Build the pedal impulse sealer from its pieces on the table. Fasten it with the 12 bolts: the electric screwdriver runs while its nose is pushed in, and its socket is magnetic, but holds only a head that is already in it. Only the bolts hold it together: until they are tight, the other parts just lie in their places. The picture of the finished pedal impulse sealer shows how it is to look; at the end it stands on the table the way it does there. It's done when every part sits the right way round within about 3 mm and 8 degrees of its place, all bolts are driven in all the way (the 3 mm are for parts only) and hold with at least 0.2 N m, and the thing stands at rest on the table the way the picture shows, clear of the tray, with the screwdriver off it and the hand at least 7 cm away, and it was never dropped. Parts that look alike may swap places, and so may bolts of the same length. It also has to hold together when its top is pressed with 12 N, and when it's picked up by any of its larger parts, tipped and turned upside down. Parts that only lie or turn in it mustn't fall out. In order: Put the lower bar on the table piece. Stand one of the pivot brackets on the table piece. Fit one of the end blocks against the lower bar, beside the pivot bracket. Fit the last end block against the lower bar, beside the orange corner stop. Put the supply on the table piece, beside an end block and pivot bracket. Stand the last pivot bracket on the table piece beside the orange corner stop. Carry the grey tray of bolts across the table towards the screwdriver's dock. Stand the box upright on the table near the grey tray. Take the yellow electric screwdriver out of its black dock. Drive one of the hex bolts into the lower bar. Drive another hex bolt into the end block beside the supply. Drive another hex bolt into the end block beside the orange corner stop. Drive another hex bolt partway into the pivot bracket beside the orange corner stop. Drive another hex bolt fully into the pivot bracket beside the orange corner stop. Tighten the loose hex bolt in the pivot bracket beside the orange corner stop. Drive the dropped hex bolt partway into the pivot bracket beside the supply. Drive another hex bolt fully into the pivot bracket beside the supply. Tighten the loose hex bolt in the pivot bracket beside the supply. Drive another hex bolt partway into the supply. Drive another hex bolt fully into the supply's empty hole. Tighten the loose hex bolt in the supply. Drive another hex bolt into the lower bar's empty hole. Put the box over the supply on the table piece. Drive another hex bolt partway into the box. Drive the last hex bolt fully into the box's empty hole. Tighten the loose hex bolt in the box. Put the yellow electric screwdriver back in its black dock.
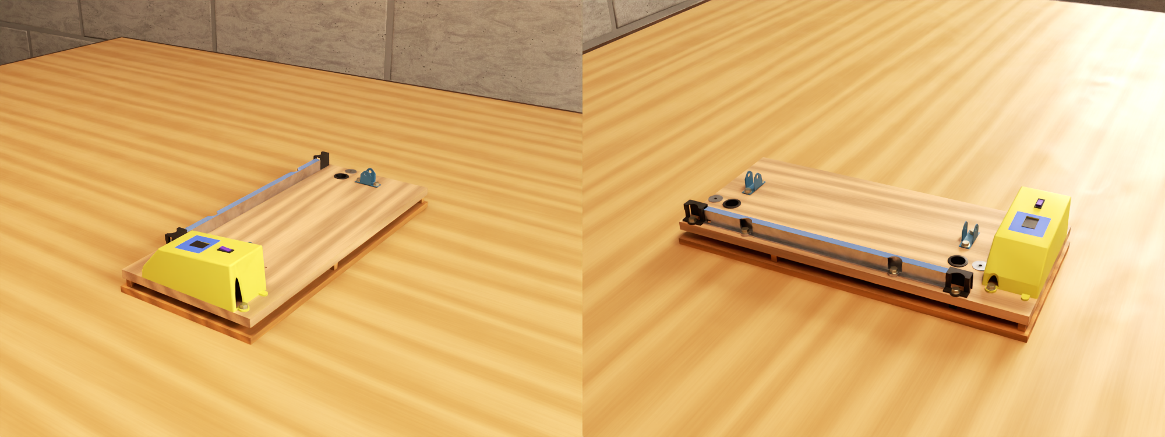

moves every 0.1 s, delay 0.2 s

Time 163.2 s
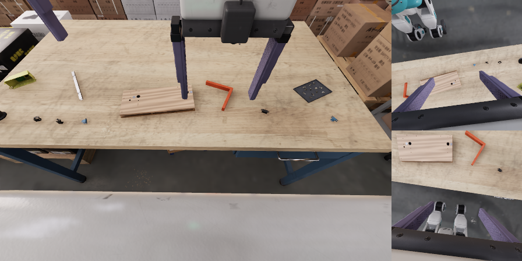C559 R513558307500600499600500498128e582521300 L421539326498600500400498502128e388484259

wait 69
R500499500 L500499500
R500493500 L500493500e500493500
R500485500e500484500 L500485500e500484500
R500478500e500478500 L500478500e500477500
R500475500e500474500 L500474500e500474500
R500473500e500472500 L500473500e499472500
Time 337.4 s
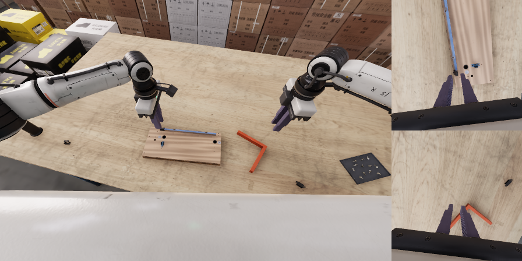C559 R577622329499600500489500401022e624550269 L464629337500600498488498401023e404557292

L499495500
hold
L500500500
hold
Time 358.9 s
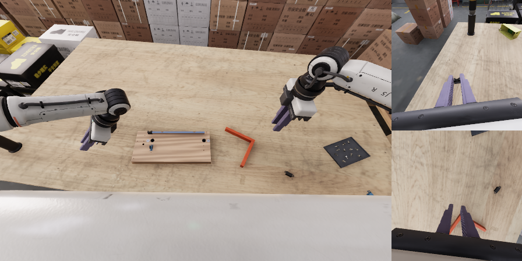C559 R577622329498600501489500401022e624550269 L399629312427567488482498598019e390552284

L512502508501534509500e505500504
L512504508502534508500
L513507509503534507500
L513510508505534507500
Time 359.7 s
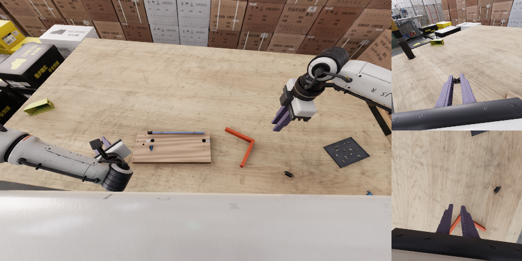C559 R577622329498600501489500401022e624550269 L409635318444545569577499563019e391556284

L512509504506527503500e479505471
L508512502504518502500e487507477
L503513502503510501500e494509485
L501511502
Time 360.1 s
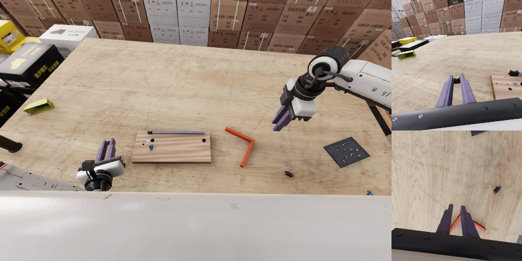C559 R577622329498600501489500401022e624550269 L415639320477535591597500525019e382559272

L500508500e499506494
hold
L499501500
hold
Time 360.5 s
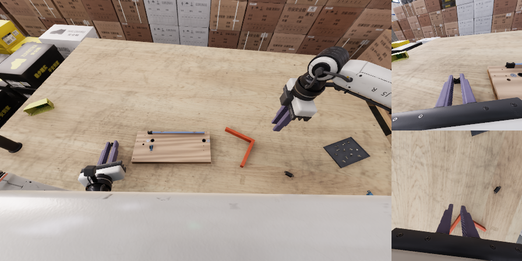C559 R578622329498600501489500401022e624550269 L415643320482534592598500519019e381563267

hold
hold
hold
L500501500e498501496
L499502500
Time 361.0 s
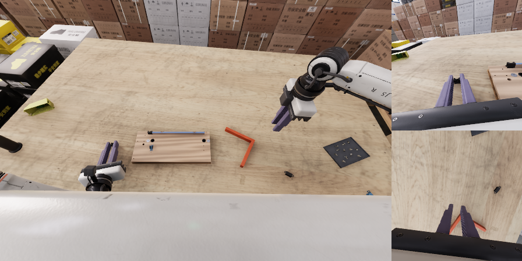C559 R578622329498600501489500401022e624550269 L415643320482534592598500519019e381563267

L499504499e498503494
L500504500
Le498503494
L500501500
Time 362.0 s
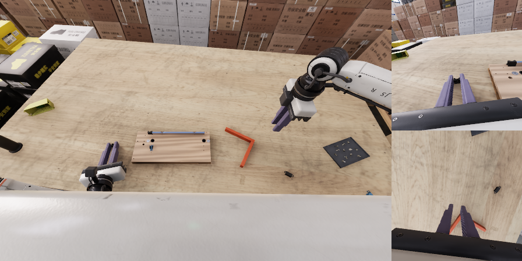C559 R577622329498600501489500401022e624550269 L415645320482533593598500519019e380565264

hold
hold
L500501500500500500510
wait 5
L500498500
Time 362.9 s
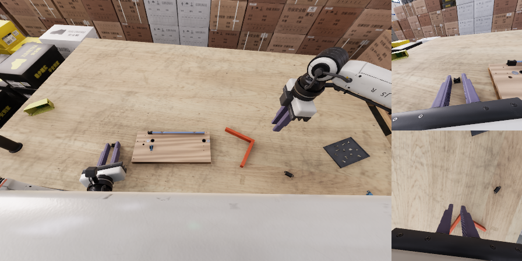C559 R578622329498600501489500401022e624550269 L415645320482533593598500519029e380566264

L500495500e495497495
L500491500498500500500
L500488500496500499500e487489486
L499489501492500498500e483483481
L499493502485500497500
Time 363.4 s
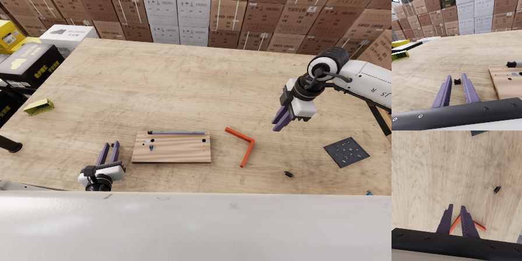C559 R578622329498600501489500401022e624550269 L415643320482535592598500519029e378564262

L499498503478500495500
L499503503473501494500
L500505501471501494500
L501505501472500493500
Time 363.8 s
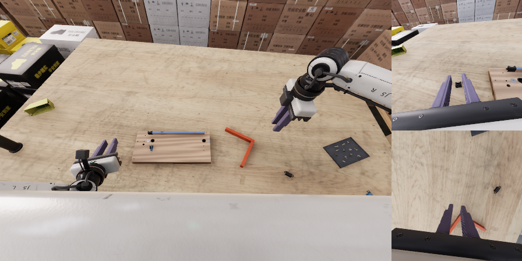C559 R578622329498600501489500401022e624550269 L415640321483555582598500520029e371554256

L500504501473500493500
L500504500473500494500
L500503499473500494500
L500502499472499494500
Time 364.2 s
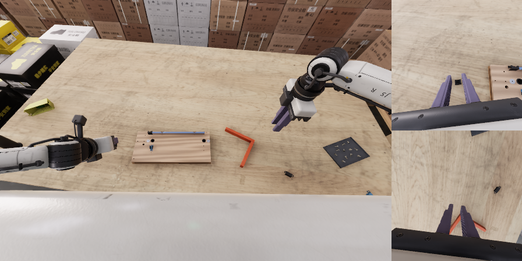C559 R578622329498600501489500401022e624550269 L414641322491585552598499519029e369543255

L500501498470499494500e514500529
L502500497470500494500
L503499496471501493500
L503498497477500494500
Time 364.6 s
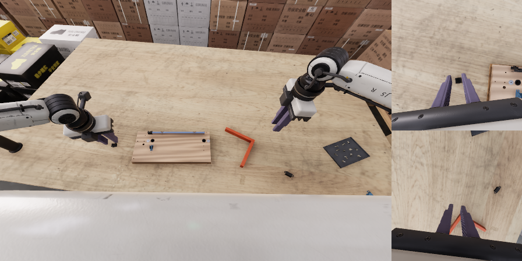C559 R577622329498600501489501401022e624550269 L414641323498599512598499521029e373539266

L502499497484500496500
L500499498491500498500
hold
L499500500499500500500
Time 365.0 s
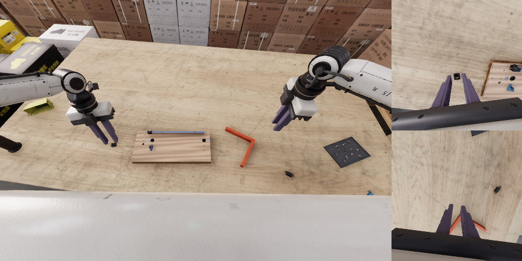C559 R577621329498600501489501401022e624550269 L415640322507597477598498521029e382542278

hold
hold
hold
hold
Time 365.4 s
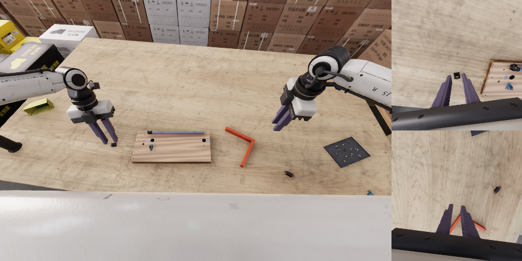C559 R578621329498600501489500401022e624550269 L415640322508596474598498521029e383543279

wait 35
L500501500
L501505500
L501508500
L500511500
L500511499
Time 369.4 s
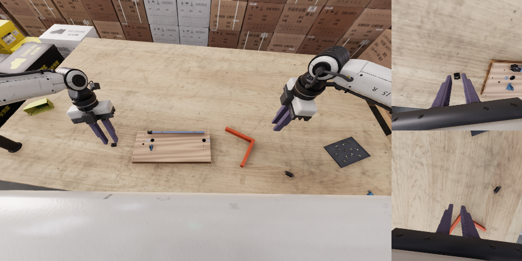C559 R578621329498600501489500401022e624550269 L415641322508596474598498521029e383543279

L500508499
L500504500
hold
hold
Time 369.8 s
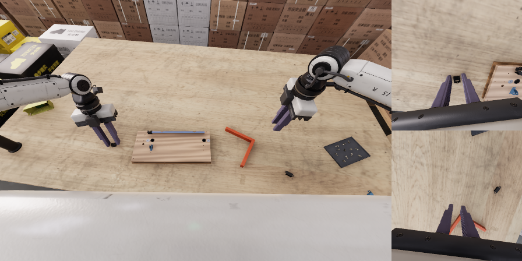C559 R578621329498600501489500401022e624550269 L415645322508596473598498521029e384545280

L500500500500500500497
hold
hold
L500500500500500500497
hold
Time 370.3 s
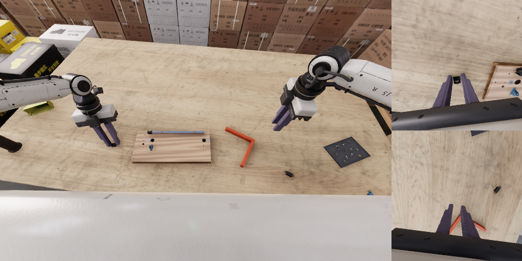C559 R578621329498600501489500401022e624550269 L415646322508596474598498521026e384545280

L500500500500500500497
hold
L500500500500500500497
hold
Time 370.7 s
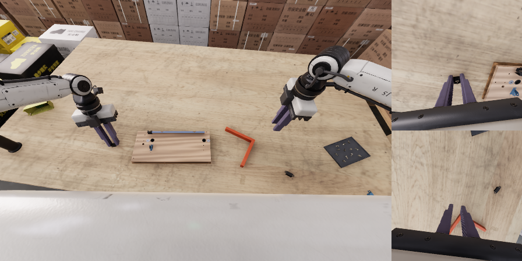C559 R578621329498600501489500401022e624550269 L415646322508596474598498521019e384545280

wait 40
L500496500
L500491500500499500500
L502485500500494500500
L506480500498488500500
L511474500496479500500e496488498
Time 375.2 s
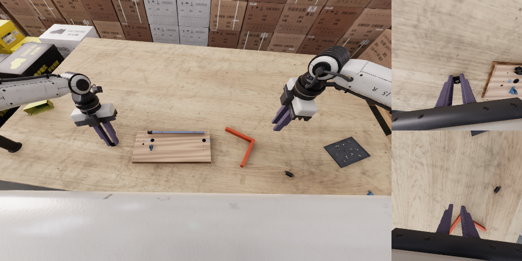C559 R578621329498600501489500401022e624550269 L415644322508596474598498522019e384544280

L514470499495471501500
L517467498494467501500
L520467498493466501500
L521473498491466501500
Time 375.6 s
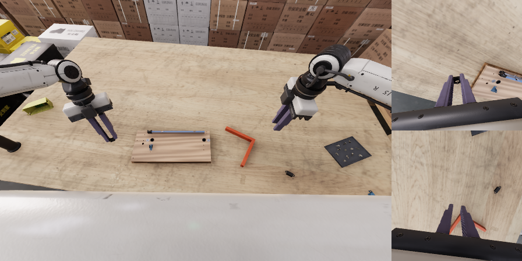C559 R577621329498600501489500401022e624550269 L419632322515595473586500551019e381539278

L522480498490466501500e499493499
L523488498488466501500
L524495498487467500500
L525499497486468501500
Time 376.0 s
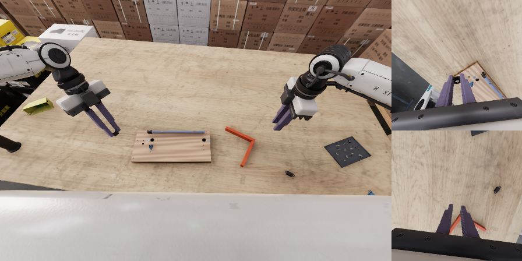C559 R578621329498600501489500401022e624550269 L428620321528592473549510587019e379536276

L526498498486468501500e502500503
L528498498485468501500
L528499498483469501500
L528499497482470501500
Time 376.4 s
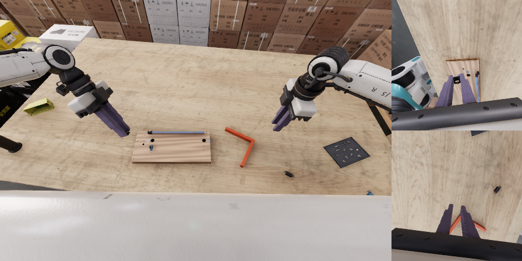C559 R577622329498600501489500401022e624550269 L440619320541587472501530595019e380537277

L527499498481470501500
L528498497480471501500e505502505
L528498498479472501500
L528499498478472502500
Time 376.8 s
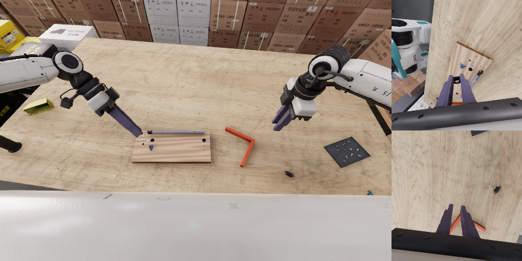C559 R577621329498600501489500401022e624550269 L452618319552580471459553574019e382539278

L527499497477473502500
L527497498476475501500e506503507
L527498498475475501500
L526498498474476501500
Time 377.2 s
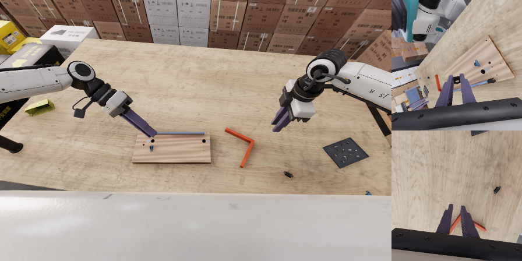C559 R578623329498600501489500401022e624550269 L464619318563572470434570529019e384542281

L525498498473477501500e504516500
L524500499473478502500e504524497
L523503498472479502500e504526497
L521509498471480501500e507529497
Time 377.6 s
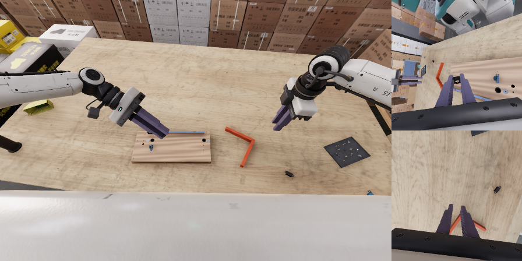C559 R577621329498600501489501401022e624550269 L476617317573561468432569475019e387544283

L520515499471481501500e509533495
L519520499470482501500e513535495
L517523499469483501500e516537493
L515522499472485501500e516534491
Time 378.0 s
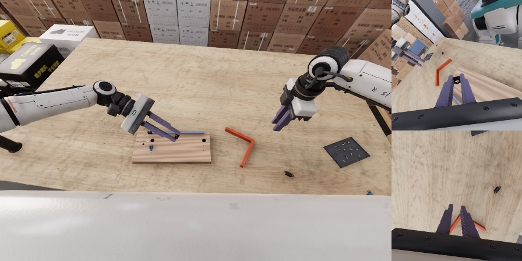C559 R577622329498600501489501401022e624550269 L485622317581549468445545430019e390557282

L511521499476488501500e515528492
L507519500484492501500
L504517500491495501500e510517495
L501513500
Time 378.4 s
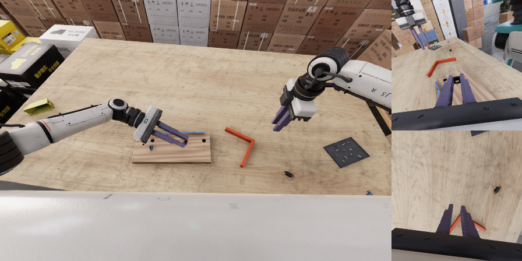C559 R578622329498600501489500401022e624550269 L492632316588536468463508407019e398573279

L500509499
hold
hold
L500500501500500500500
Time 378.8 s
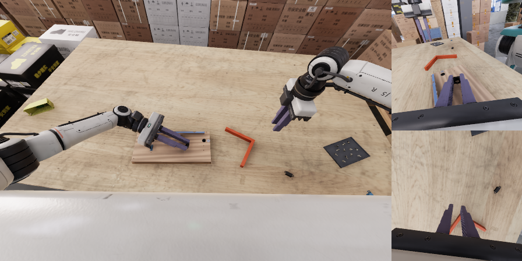C559 R577622329498600501489500401022e624550269 L493638316589534469467500405019e401578278

hold
L500500500
hold
hold
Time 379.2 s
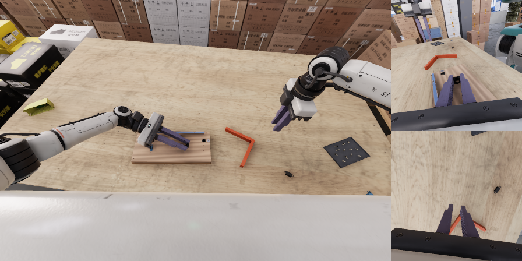C559 R578622329498600501489500401022e624550269 L493638316589534469468500405019e401578278

L500501500
L500502500
L501503500
L501503500
L500503500
hold
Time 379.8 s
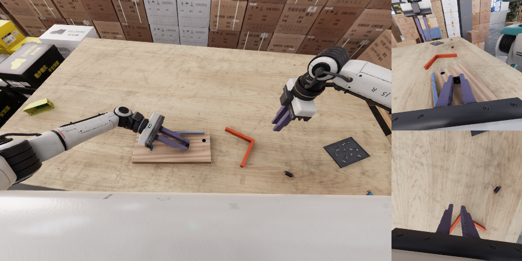C559 R578622329498600501489500401022e624550269 L493639316589534469467500405019e402578278

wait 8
L500500500500500500510
hold
hold
hold
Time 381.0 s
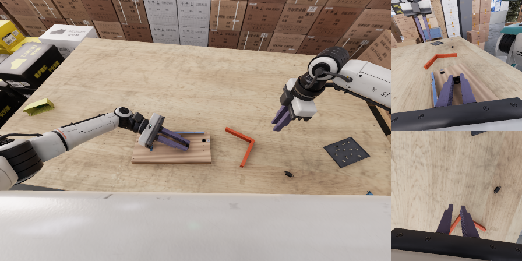C559 R578622329498600501489500401022e624550269 L493639316589534469468500405019e402578278

L500500500
L500497500
L500493500
L500489500502501501500
L500485500505502502500
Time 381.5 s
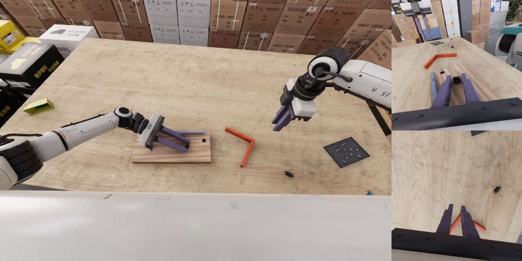C559 R577622329498600501489500401022e624550269 L493639316589534469467500405029e402578278

L500488500512505505500
L501495500519509508497
L501500500524512511500
L501503500527514513500
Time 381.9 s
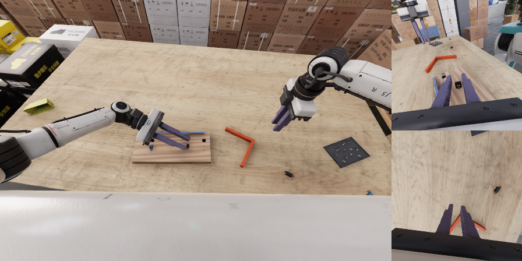C559 R578622329498600501489500401022e624550269 L493634316586541470464507407029e398574278

L501503501528517513500e498477513
L501503501526519514500
L501503501524520515500
L501503501523521515500
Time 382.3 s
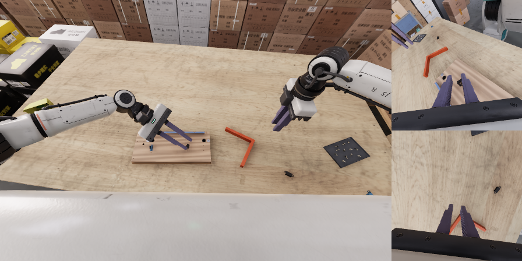C559 R578622329498600501489500401022e624550269 L494634316570567474441533426026e396566282

L500502501521523516503
L500502501519525517500
L499502502517526517500
L499501501515526517500e530482521
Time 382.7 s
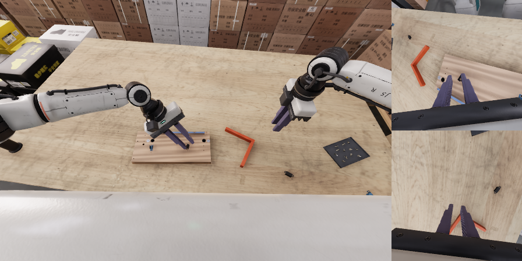C559 R578622329498600501489500401022e624550269 L494635316545588483414537464026e401557290

L499500501513525518497
L498500501510525518500
L498500501507520514500
L498500501505513509500
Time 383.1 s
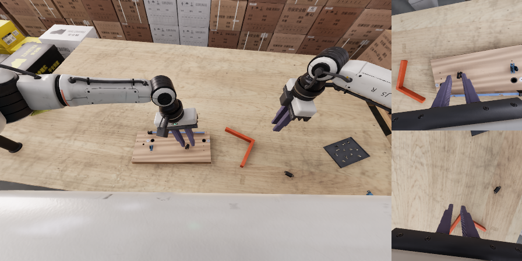C559 R578622329499600501489500401022e624550269 L494635317515599494402515508029e414550299

L499500501502507505500
L500500500
hold
L500500500500500500500
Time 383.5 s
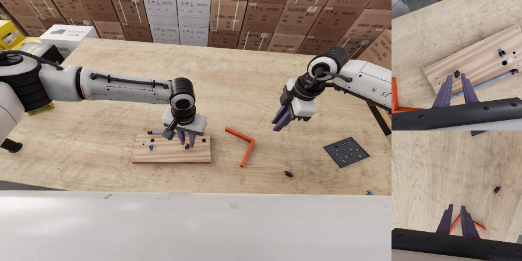C559 R577622329498600501489500401022e624550269 L494635317499600500405499531026e423547303

L500500500500500500503
hold
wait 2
L500500500500500500497
hold
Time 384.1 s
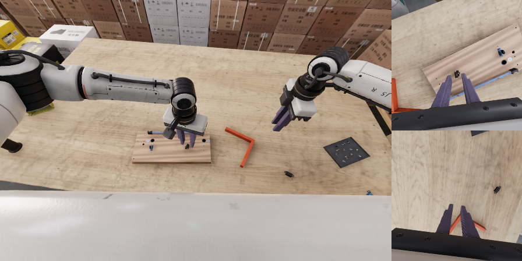C559 R578622329498600501489500401022e624550269 L494635317498600500405498531029e423547303

hold
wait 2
L500500500500500500497
hold
hold
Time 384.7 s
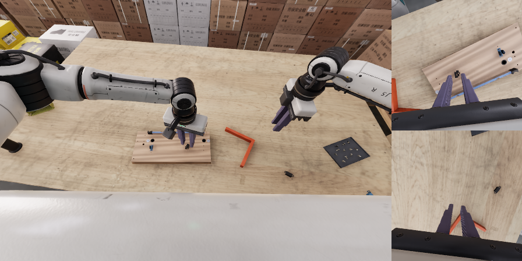C559 R578622329498600501489500401022e624550269 L494635317498600500405498531026e423547303

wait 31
L500501499
L500504499
L500508499
L500510500
L500509500
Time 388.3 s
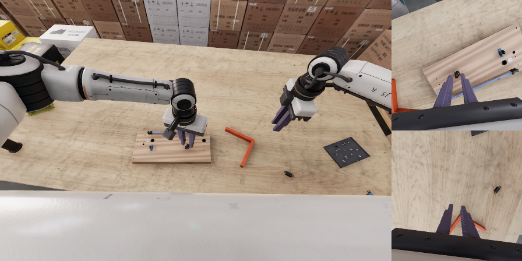C559 R578622329498600501489500401022e624550269 L494636317498600500405498531023e423547303

L500506500
hold
L501501500
L501500500500500500497
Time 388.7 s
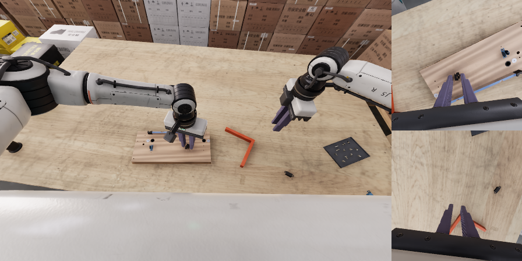C559 R578622329498600501489500401022e624550269 L494640317498600500405498531023e424549302

L500500500
hold
hold
L500500500500500500497
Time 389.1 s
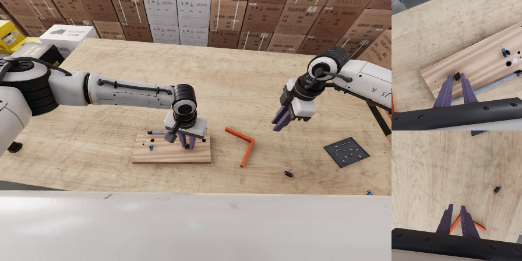C559 R578622329498600501489500401022e624550269 L494640317498600500405498531023e424549302

hold
L500500500500500500497
hold
L500500500500500500497
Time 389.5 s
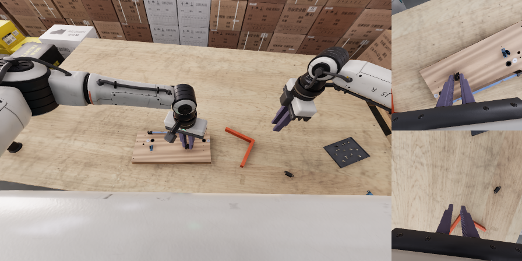C559 R578622329498600501489500401022e624550269 L494640317498600500405498531017e424549302

hold
L500500500500500500497
hold
hold
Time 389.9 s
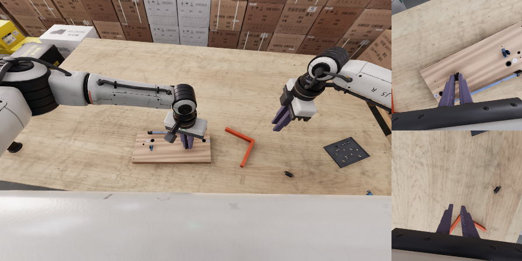C559 R578622329498600501489500401022e624550269 L494640317498600500405498531011e424549302

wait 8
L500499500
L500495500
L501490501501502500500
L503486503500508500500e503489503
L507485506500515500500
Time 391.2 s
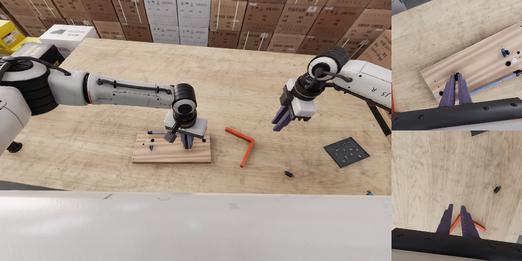C559 R578622329498600501489500401022e624550269 L494639317498600500405498531009e424549302

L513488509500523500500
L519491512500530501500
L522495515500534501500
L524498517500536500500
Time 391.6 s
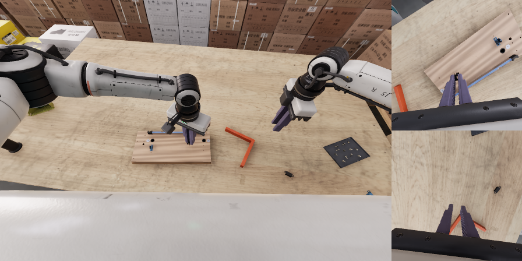C559 R578622329498600501489500401022e624550269 L497633319498600501414498552009e427545304

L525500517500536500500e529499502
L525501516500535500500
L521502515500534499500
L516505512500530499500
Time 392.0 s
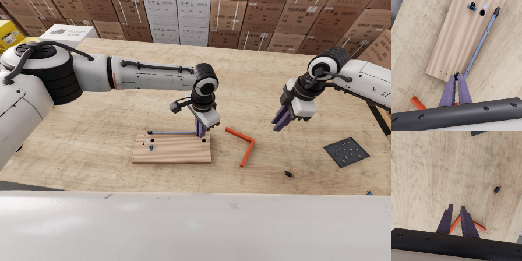C559 R578622329499600501489500401022e624550269 L508632326498600501453498588009e439544305

L511509508501522500500
L506512504501514500500
L502511502
L501508500
